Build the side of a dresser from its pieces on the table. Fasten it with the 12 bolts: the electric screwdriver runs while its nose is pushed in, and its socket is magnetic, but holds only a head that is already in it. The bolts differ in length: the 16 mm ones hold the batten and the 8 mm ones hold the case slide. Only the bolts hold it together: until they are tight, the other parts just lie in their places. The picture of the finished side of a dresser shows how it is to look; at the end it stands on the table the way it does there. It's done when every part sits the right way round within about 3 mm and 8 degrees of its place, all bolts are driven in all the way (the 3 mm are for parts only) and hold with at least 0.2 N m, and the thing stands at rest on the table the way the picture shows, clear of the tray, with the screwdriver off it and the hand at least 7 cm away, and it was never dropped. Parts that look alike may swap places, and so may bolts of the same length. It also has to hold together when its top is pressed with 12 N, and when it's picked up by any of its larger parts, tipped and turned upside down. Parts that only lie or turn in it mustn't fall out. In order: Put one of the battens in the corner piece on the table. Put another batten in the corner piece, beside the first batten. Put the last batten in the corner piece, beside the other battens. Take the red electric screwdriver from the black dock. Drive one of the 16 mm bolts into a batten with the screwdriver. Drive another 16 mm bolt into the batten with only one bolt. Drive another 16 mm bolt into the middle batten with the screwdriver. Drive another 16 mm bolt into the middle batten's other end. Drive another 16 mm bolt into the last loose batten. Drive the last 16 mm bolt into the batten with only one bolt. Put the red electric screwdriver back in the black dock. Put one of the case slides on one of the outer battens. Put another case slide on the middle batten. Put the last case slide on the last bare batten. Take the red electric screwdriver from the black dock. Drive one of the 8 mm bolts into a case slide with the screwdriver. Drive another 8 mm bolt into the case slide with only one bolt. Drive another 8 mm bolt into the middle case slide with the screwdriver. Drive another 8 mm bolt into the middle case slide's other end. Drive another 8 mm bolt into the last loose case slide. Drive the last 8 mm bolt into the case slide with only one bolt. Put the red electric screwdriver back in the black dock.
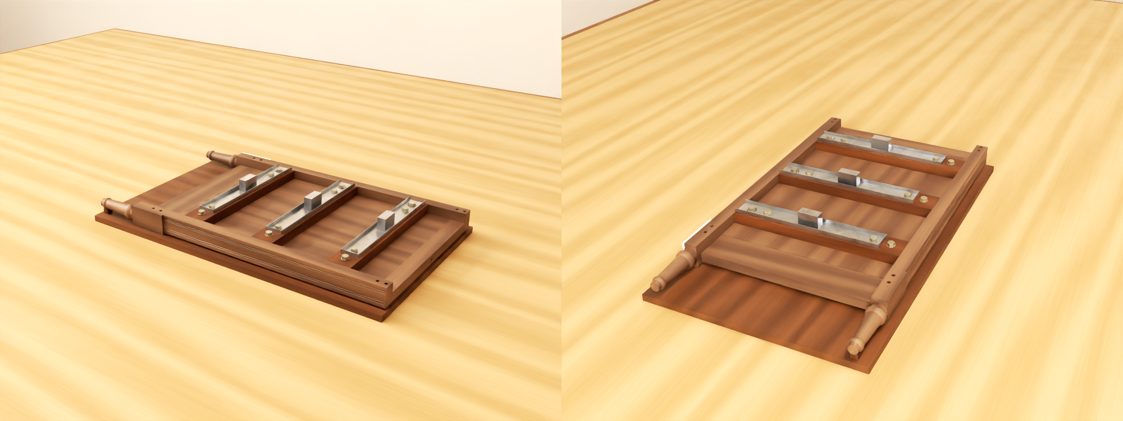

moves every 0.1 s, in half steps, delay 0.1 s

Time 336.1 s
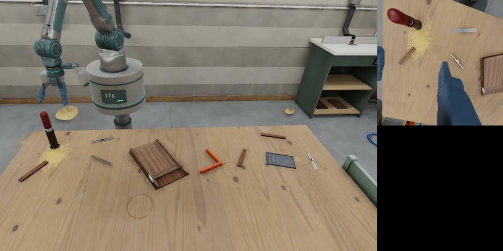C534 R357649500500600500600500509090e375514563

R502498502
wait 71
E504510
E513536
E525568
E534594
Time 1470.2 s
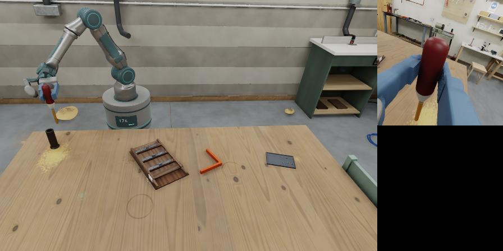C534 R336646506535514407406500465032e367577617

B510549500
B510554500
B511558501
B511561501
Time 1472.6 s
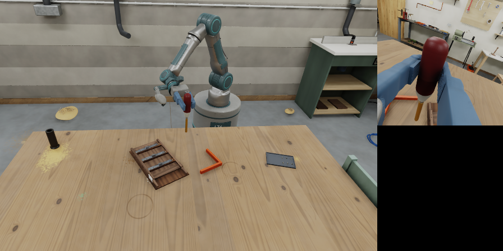C534 R504646494535514408407500464032e533577606

B507539500
B506533500
B505528500
B504523501
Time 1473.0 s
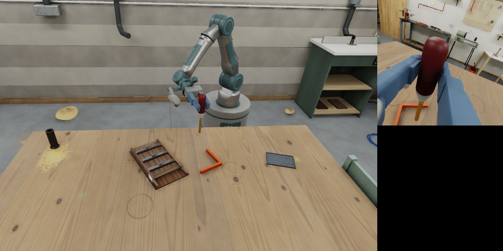C534 R519646494535514408407500464032e548577606

B503517500
B502511500
hold
hold
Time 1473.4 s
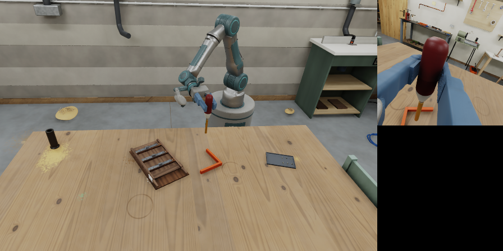C534 R524646493535514408407500464032e553577605

hold
hold
hold
hold
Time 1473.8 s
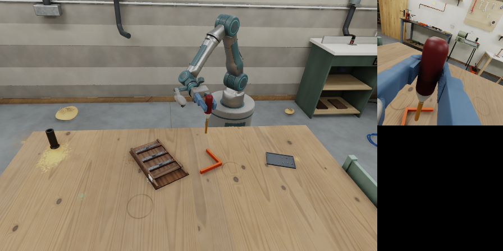C534 R524646493536514408407500464032e553577605

hold
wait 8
R506496502
R522500500502498501500
R540506496504494501500
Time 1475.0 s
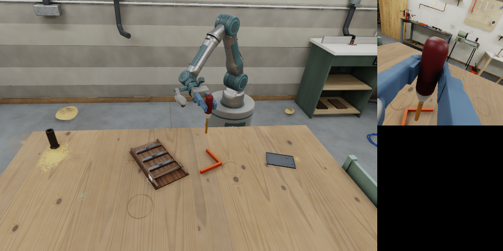C534 R525646493536515408407500464032e554577605

R560510489509488504500
R574514482515482506500
R594518479518476510500
R605522479517472510500
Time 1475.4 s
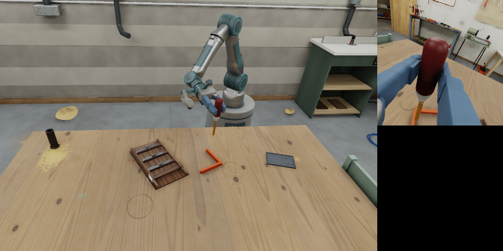C534 R540650489546525415412500453032e558576603

R610524482518472509500
R607526485517474510500
R607522488515476513500
R607520490515476514500
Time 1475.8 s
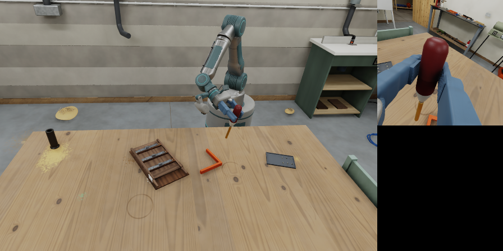C534 R560655485557537427421500439032e562576600

R604522492516474513500
R603526495515474513500
R606526497513476513500
R610524501511476515500
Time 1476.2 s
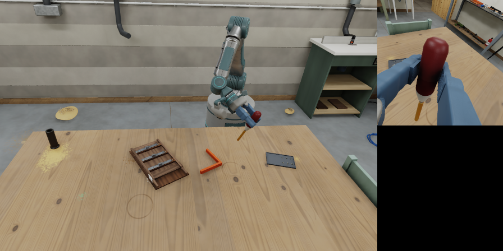C534 R585662483565551444435500424032e569577595

R610528503510476515500
R608530502511476514500
R606532503510478515500
R601532506510478515500
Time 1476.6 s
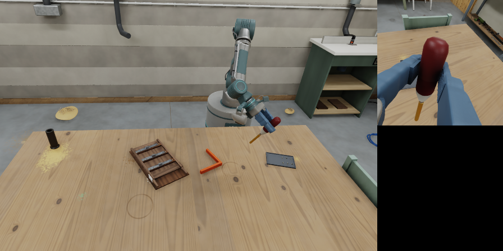C534 R608669483567562460449500414032e576579589

R599534511509476515500
R599532515510476518500
R602534517507476519500
R605534520505476517500
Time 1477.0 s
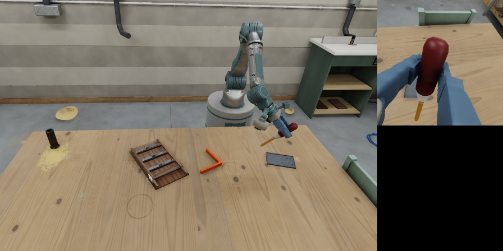C534 R629677485564573476464500407032e585582583

R602534521506474517500
R595532521506474519500
R594536524504474522500
R590538527502474520500
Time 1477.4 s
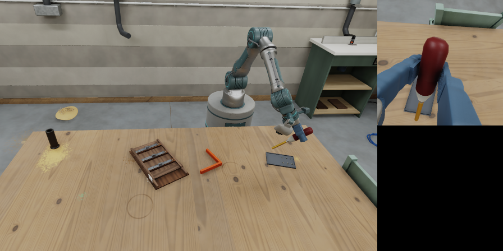C534 R648684488558581489480500402032e593585579

R578536527503474518500
R562532527502478518500
R546528523501484514500
R531522521500488508500
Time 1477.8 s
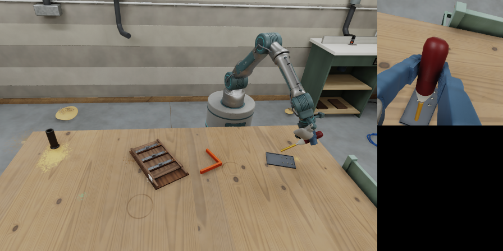C534 R665693494546589500499500400032e605591574

R514510512500494504500
hold
hold
hold
